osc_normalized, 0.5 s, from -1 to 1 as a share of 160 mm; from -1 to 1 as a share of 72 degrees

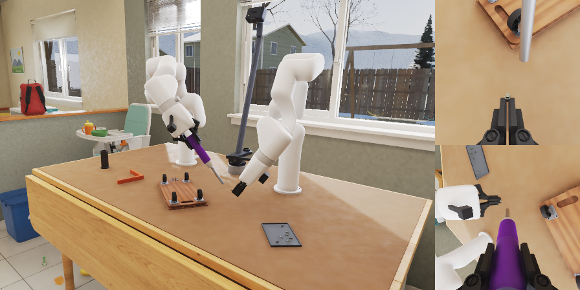R 468 120 260, -27 53 -80, 33 -73 -60, 31. L 400 295 89, 23 -52 -82, -91 -41 0, 2. Camera 1305 929 500, -76 -62 -21, -64 77 2

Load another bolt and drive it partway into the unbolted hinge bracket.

[0.049, 0.085, 0.015, 0.023, 0.001, 0.000, 1.00, 0.030, -0.066, 0.068, -0.002, -0.004, 0.009, 1.00]
